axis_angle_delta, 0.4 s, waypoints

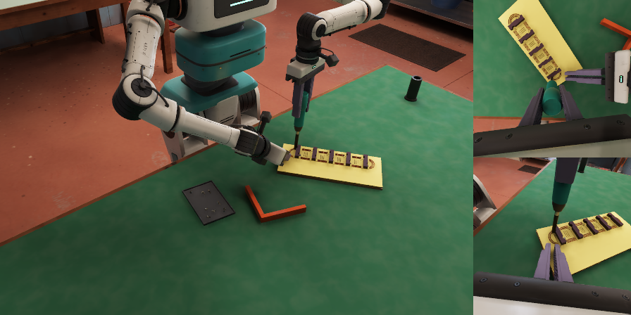R 371 -9 29, -13 76 -64, 99 17 0, 8. L 358 54 164, 0 0 -100, 17 -99 0, 35. Base. Camera 1064 -784 854, -59 50 -63, 63 77 1

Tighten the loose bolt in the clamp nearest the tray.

right position: -0.1 -0.1 -0.4; rotation: -0.96 0.28 -0.07 0.6; gripper: 0.9
left position: 0.3 -0.2 1.2; rotation: 0.98 0.03 -0.18 0.2; gripper: 2.4
base: 0.0 0.0 0.0
